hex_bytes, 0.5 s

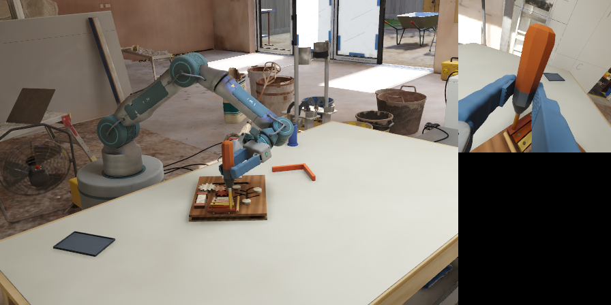R -41 551 1392, -74 25 -63, -65 -1 76, 33. Base. Camera 713, -2 34 94, 100 5 0

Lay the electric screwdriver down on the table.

8288027FA800800800C85800800800
